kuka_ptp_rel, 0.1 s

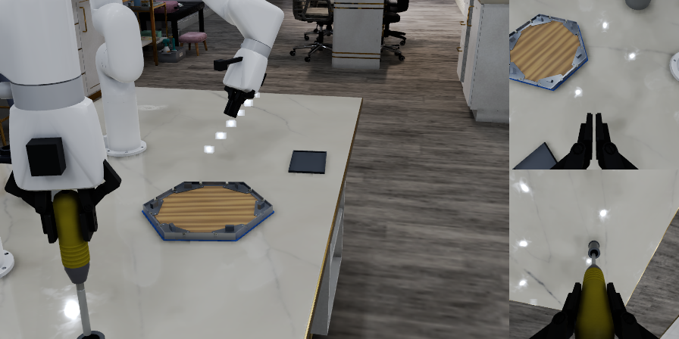R joints 66 -48 -72 108 -45 89 -105, 442 -588 285, 1 -1 -100, 96 28 1, 34. L joints -44 -3 38 131 26 74 -143, 410 276 165, -29 -43 -86, -82 57 0, 4. Camera 814 -1153 620, -22 89 -39, 97 23 -2

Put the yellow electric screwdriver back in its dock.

R: PTP_REL {A1 -0.07, A2 -0.56, A3 -1.40, A4 1.93, A5 -1.08, A6 -2.00, A7 0.50}
R: GRIP(0.3)
L: GRIP(7.0)
